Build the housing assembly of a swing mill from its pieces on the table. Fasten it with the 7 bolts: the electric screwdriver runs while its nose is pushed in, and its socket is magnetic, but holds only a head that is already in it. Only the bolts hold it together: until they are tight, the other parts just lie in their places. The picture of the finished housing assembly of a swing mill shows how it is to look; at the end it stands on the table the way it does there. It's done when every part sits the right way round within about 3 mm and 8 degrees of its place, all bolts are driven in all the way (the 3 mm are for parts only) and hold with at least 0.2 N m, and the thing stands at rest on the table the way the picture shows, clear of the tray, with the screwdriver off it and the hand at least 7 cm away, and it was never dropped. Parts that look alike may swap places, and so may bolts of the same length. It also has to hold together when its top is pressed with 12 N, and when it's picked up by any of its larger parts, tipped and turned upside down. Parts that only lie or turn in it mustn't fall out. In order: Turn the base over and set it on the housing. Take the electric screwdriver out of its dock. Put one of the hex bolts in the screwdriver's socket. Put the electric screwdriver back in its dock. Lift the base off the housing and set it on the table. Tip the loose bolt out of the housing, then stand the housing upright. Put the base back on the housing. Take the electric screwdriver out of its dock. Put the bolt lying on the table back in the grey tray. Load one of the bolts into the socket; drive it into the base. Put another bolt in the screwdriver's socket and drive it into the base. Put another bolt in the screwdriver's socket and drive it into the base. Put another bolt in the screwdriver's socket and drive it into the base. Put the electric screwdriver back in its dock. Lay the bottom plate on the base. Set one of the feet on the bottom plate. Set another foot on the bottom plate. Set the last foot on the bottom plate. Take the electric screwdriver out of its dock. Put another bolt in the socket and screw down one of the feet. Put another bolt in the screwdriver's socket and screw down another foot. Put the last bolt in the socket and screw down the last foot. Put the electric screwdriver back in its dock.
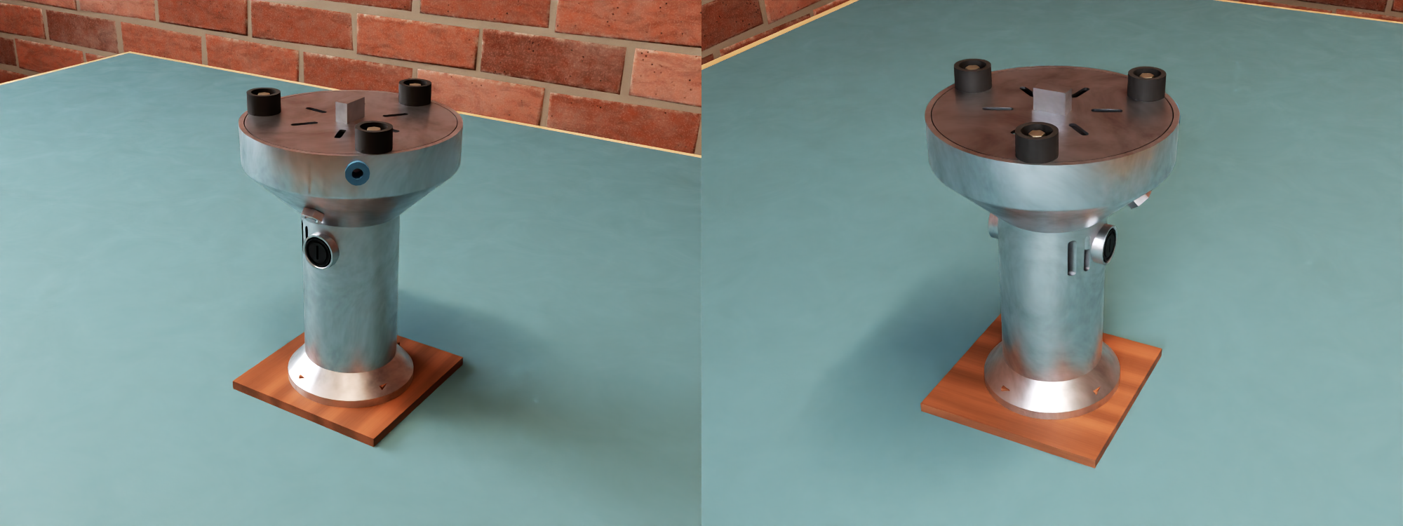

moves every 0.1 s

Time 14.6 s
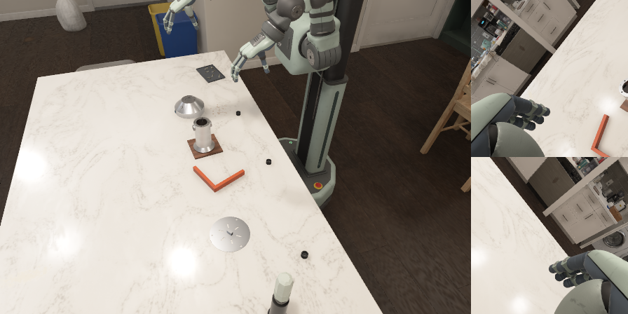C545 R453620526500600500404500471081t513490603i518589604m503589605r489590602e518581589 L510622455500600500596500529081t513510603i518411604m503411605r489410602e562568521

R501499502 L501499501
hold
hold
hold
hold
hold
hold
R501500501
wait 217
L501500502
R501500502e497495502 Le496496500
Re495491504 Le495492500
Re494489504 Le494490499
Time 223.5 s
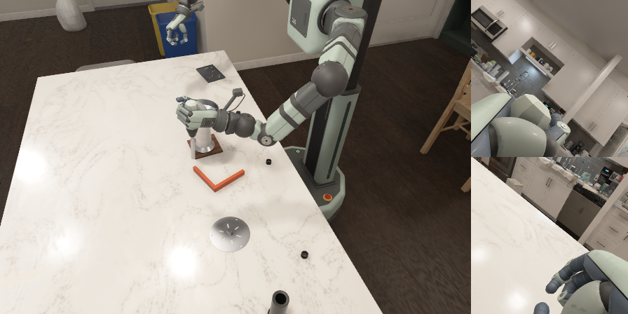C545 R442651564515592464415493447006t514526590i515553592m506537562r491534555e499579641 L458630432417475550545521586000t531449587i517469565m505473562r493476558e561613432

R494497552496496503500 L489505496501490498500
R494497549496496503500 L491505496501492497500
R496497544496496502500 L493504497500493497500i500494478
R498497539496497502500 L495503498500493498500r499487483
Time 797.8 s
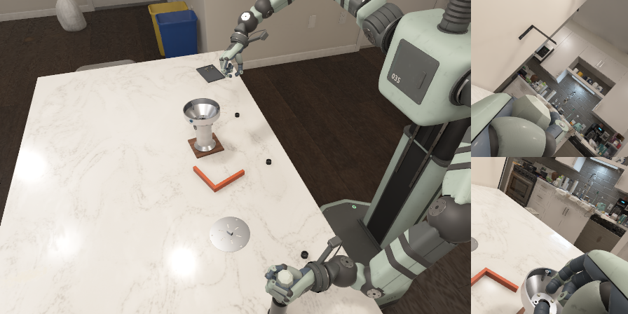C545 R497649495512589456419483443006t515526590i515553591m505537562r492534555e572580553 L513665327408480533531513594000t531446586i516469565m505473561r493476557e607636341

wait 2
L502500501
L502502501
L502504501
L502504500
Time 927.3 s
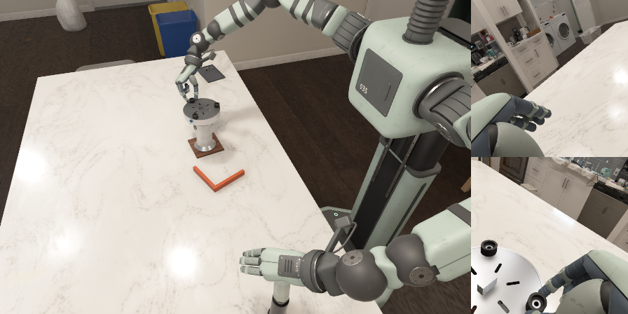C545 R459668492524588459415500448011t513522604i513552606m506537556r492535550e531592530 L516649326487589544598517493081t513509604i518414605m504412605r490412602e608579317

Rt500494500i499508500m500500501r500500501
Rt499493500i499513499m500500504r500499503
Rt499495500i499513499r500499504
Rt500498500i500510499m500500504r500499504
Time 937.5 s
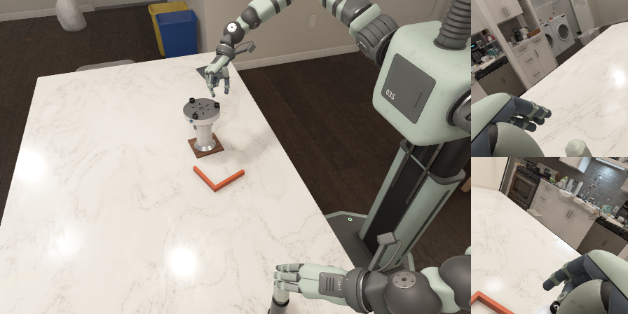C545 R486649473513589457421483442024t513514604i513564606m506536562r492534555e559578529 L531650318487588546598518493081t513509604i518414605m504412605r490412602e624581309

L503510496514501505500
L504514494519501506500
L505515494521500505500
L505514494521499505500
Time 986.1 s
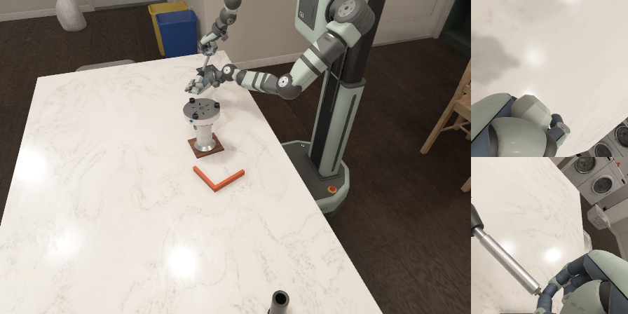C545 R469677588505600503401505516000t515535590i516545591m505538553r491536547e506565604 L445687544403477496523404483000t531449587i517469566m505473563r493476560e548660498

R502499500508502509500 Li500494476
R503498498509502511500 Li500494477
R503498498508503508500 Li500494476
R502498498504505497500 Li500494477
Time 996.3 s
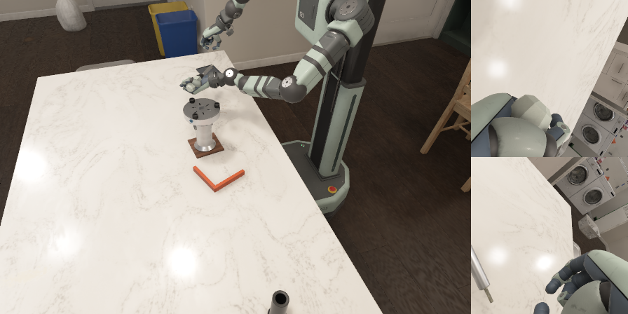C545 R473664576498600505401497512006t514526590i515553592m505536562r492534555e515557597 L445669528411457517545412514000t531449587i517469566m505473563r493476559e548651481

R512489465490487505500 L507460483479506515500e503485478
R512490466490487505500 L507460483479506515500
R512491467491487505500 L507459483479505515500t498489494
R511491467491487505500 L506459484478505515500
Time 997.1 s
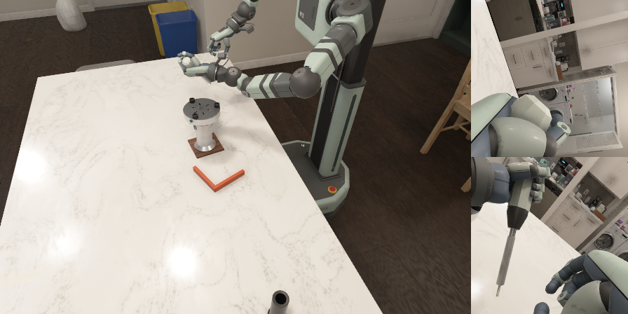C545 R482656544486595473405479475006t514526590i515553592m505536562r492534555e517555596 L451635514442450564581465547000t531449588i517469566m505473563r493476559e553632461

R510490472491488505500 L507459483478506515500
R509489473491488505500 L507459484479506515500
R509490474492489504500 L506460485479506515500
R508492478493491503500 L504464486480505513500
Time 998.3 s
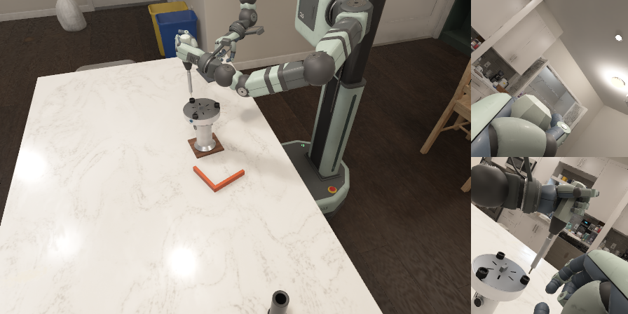C545 R489649520489584447421460454006t514526590i515553592m505536562r492534555e511561598 L456615502467477592590523538000t531449588i517469566m505473563r493477559e558616452

hold
hold
hold
hold
hold
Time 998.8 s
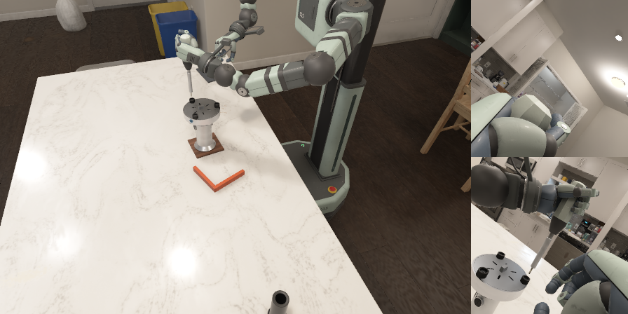C545 R489649520489584447421460454006t514526590i515553592m505536562r492534555e511561598 L456615502467477592590522538000t531450588i517469566m505473563r493477559e558616452

hold
hold
Lt497489494r499489479
hold
hold
Li500494476
Li500494477
hold
hold
Li500494476
Li500494477
Lt497489493i500494476
Li500494477
Li500494476
Li500494477
Li500494476
Li500494477
Li500494476
Li500494477
Li500494476
Li500494477
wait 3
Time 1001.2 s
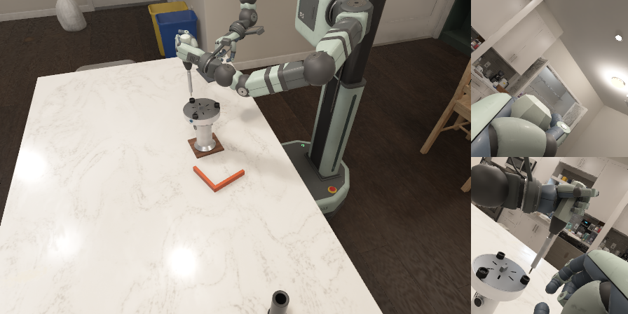C545 R489649520489584447421460454006t514526590i515553592m505536562r492534555e511561598 L456615502467477592590522538000t531449587i517469566m505473563r493477559e558616452

hold
Lr499489480
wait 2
L500500502
L499503503498500499500
L499504503m500489479
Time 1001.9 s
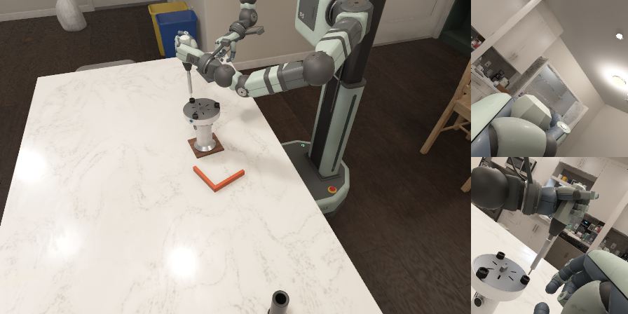C545 R489649520489584447421460454006t514526590i515553592m505536562r492534555e511561598 L456616503467478592590522538000t531449587i517469566m505473563r493477559e557617453

L500503502499500499500r500489480
L501504502
L501504502
L501503501
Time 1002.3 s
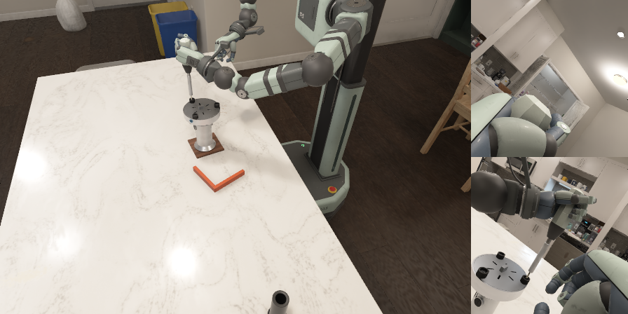C545 R489649520489584447421460454006t514526590i515553592m505536562r492534555e511561598 L455618503467478592590522538000t531449587i517469566m504473563r493477559e557618453

hold
hold
hold
Lr499489480
hold
L501498502
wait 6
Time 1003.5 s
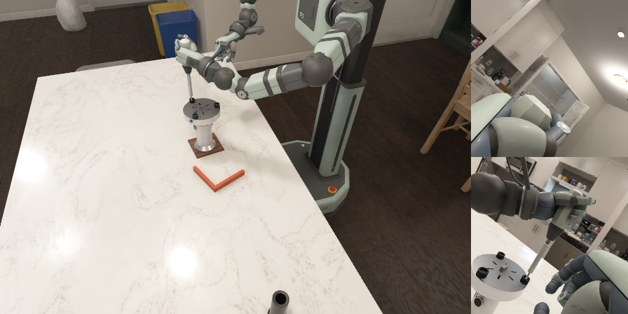C545 R489649520489584447421460454006t514526590i515553592m505536562r492534555e511561598 L455618503467478592590522538000t531449587i517469566m504473563r493477559e557618453

hold
hold
hold
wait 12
Lr499489481
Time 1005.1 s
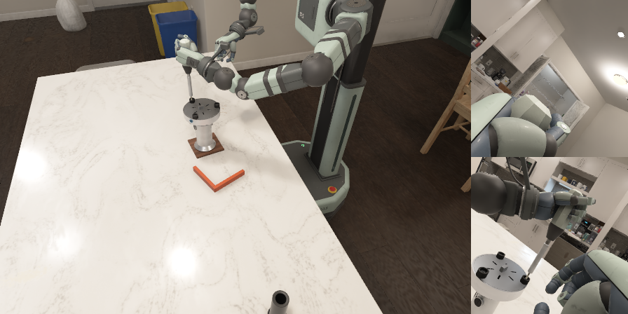C545 R489649520489584447421460454006t514526590i515553592m505536562r492534555e511561598 L455618503467478592590522538000t531449587i517469566m504473563r493477559e557618453

L503498502
hold
Lm501489480
L501499501
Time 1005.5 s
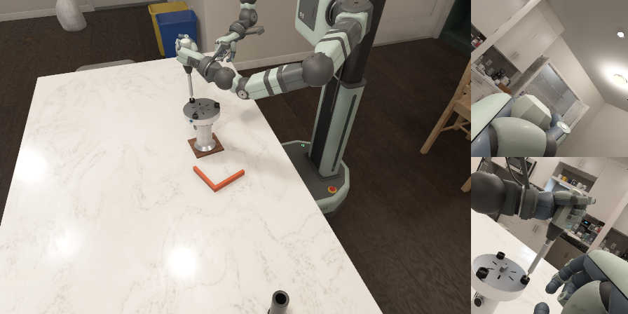C545 R489649520489584447421460454006t514526590i515553592m505536562r492534555e511561598 L456618503467478592590522538000t531449587i517469566m505473563r493477559e557618453

L501500502
L501500502
L501500502
L501501501
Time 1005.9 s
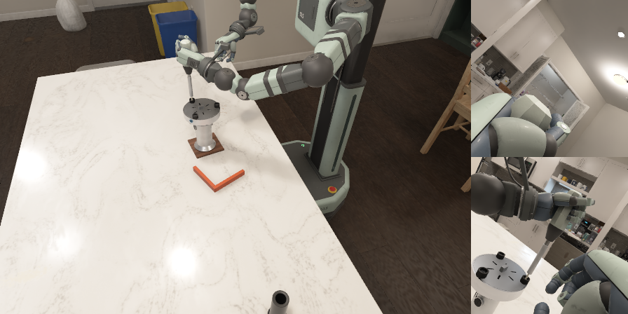C545 R489649520489584447421460454006t514526590i515553592m505536562r492534555e511561598 L456619503467478592590522538000t531449587i517469566m505473563r493477559e557618453

hold
L501500502r500489480
L502500502
L502500502
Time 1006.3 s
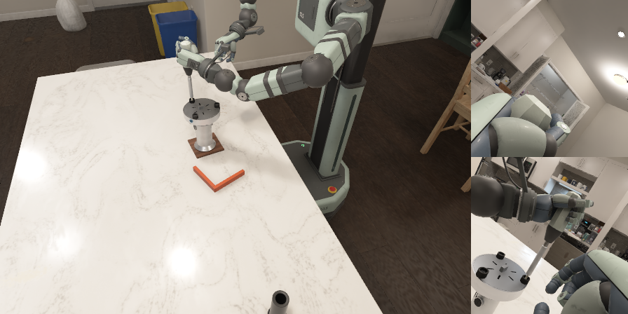C545 R489649520489584447421460454006t514526590i515553592m505536562r492534555e511561598 L456620503467478592590522538000t531449587i517469566m505473563r493477559e557619453

L502500502
L502500503
L501500502
L501500502
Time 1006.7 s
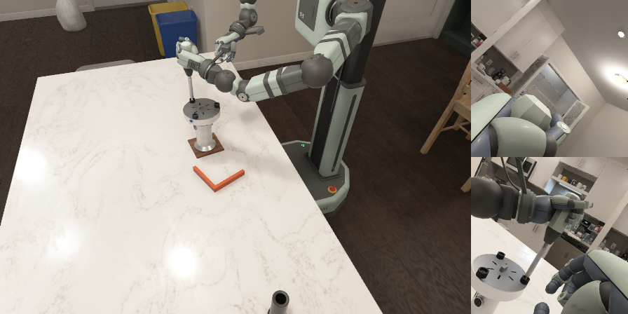C545 R489649520489584447421460454006t514526590i515553592m505536562r492534555e511561598 L456621503467478592590522538000t531449587i517469566m505473563r493477559e557619453

L501501502m500489479
L501501502
L501498502r499489480
hold
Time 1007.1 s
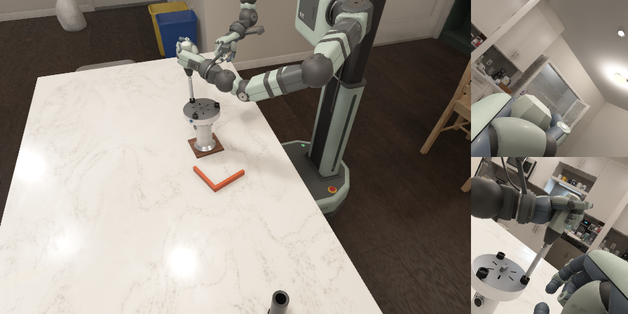C545 R489648520489584447421460454006t514526590i515553592m505536562r492534555e511561598 L456621503467478592590522537000t531449587i517469566m505473563r493477559e557619453

hold
L501498501
Li501495476
Li501494477
Li501495476
Li500494477
hold
hold
hold
hold
hold
Lm500489480
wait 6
L501498501
hold
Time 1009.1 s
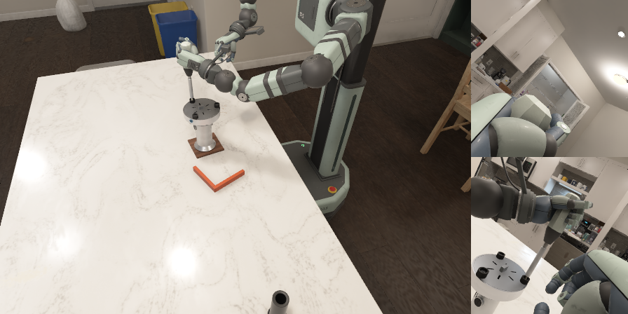C545 R489649520489584447421460454006t514526590i515553592m505536562r492534555e511561598 L456621503467478592590521538000t531449587i517469566m504473563r493477559e557619453

L501498500
hold
hold
L501499501
hold
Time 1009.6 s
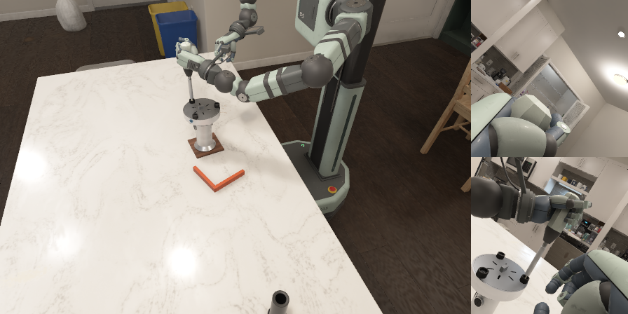C545 R489649520489584447421460454006t514526590i515553592m505536562r492534555e511561598 L456621502467478592590522538000t531449587i517469566m504473563r493477559e557619453

hold
L501499502
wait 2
Lr499489480
L501499502
hold
L501500502i499494476
Li499494477
L501498502
Li500494477
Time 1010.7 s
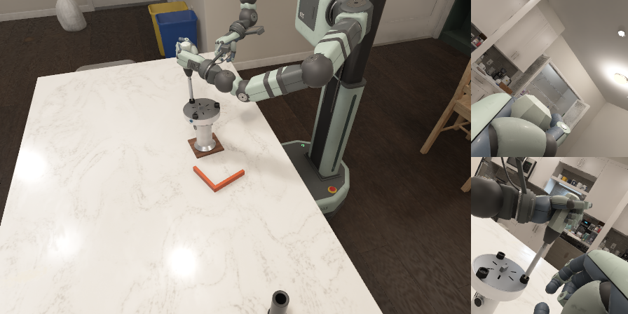C545 R489649520489584447421460454006t514526590i515553592m505536562r492534555e511561598 L456621502467479592590521538000t531449587i516469566m504473563r493477559e557619453

hold
hold
hold
Lm501489480
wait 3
Li501494477
Li501495476
Li501494477
hold
hold
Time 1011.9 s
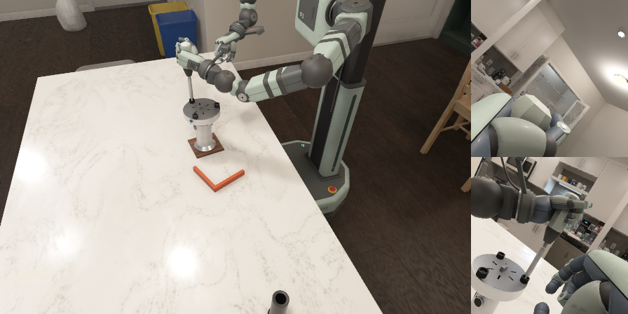C545 R489649520489584447421460454006t514526590i515553592m505536562r492534555e511561598 L456621502467478592590522538000t531449587i517469566m505473563r493477559e557619453

hold
Li500494477
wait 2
Lm500489480
hold
L502499502
hold
L502499502
hold
L502499502
hold
L501499502
L501499502
hold
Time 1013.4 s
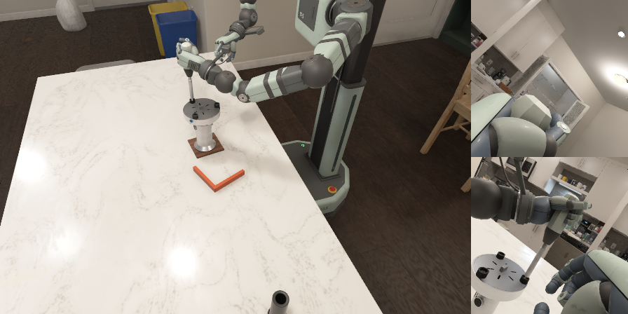C545 R489649520489584447421460454006t514526590i515553592m505536562r492534555e511561598 L456621502467478592590522538000t531449587i517469566m505473563r493477559e557619453

hold
hold
hold
Lr500489480
L501499502
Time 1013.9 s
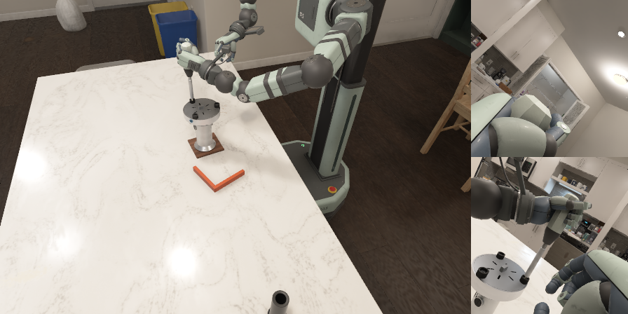C545 R489649520489584447421460454006t514526590i515553592m505536562r492534555e511561598 L456621502467478592590522538000t531449587i517469566m505473563r493477559e557619453

L501500502
hold
L501499501
L501500501
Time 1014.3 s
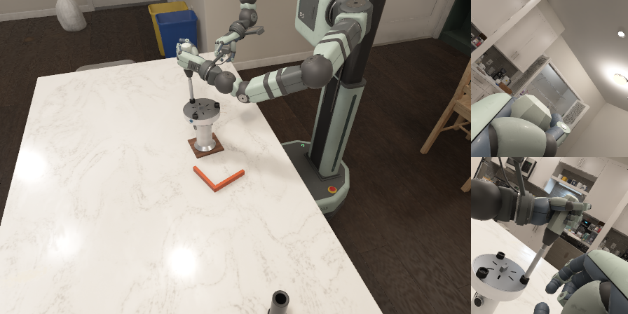C545 R489649520489584447421460454006t514526590i515553592m505536562r492534555e511561598 L456622502467478592590522538000t531449587i517469566m505473563r493477559e557619453

Li499494476
Li499494477
Lr499489480
L502500501
hold
L501498502i500494477
hold
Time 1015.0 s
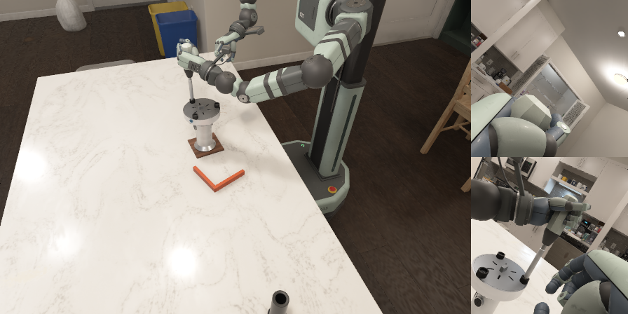C545 R489649520489584447421460454006t514526590i515553592m505536562r492534555e511561598 L456622503467478592590522538000t531449587i516469566m505473563r493477559e557619453

hold
hold
Li501494477
Li501495476
Li501494477
hold
hold
hold
hold
hold
Li500494477
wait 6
L502499501
L502501501
L502503502
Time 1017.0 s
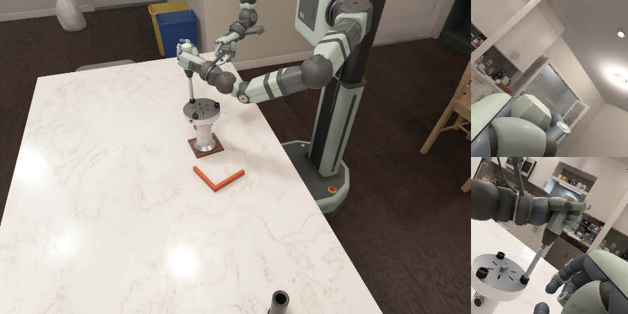C545 R489649520489584447421460454006t514526590i515553592m505536562r492534555e511561598 L456622502467478592590522538000t531449587i517469566m505473563r493477559e557620453

L501505502
L500506501
L500505501
L500505501
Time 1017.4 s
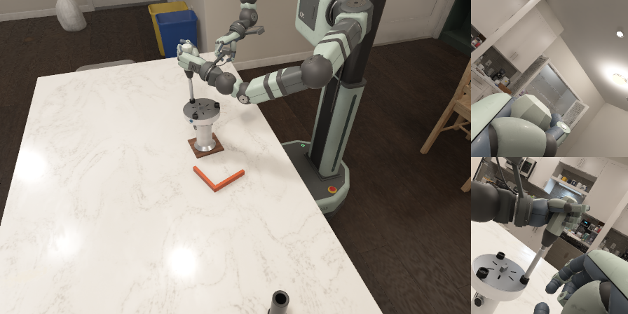C545 R489648520489584447421460454006t514526590i515553592m505536562r492534555e511561598 L456623503467478592590522537000t531449587i517469566m505473563r493477559e557620454

hold
L501505501r499489479
L501505500
hold
